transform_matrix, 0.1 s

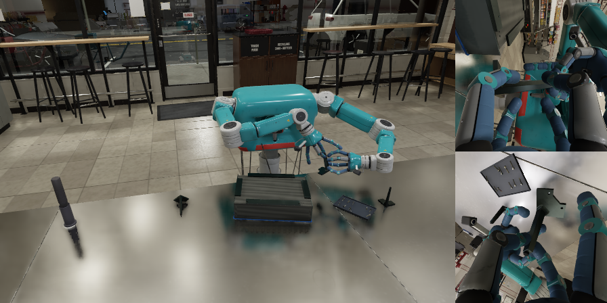R 419 131 184, 24 54 -80, -90 44 2, 3, tips 0 -9 121, 75 0 122, 0 7 120, -76 0 122. L 432 155 155, -42 -90 -12, 61 -38 70, 41, tips 0 27 123, 27 0 123, 0 -27 123, -27 0 123. Base. Camera 1515 -421 793, -89 10 -45, 13 99 -3
right matrix: -0.364 -0.900 0.242 0.419 -0.716 0.436 0.545 0.131 -0.595 0.025 -0.803 0.184; gripper: 0.003; thumb: 0.000 -0.009 0.121; index: 0.075 0.000 0.122; middle: 0.000 0.007 0.120; ring: -0.076 0.000 0.122
left matrix: 0.670 0.610 -0.423 0.432 -0.222 -0.379 -0.898 0.155 -0.708 0.696 -0.118 0.155; gripper: 0.041; thumb: 0.000 0.027 0.123; index: 0.027 0.000 0.123; middle: 0.000 -0.027 0.123; ring: -0.027 0.000 0.123
base: 0.000 0.000 0.000

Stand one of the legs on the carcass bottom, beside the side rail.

right matrix: -0.363 -0.900 0.242 0.419 -0.716 0.436 0.545 0.131 -0.596 0.024 -0.803 0.184; gripper: 0.000; thumb: 0.000 0.002 0.114; index: 0.076 0.000 0.122; middle: 0.000 -0.008 0.110
left matrix: 0.644 0.649 -0.404 0.447 -0.149 -0.412 -0.899 0.184 -0.750 0.639 -0.169 0.159; gripper: 0.042; thumb: 0.000 0.028 0.123; ring: -0.026 0.000 0.123
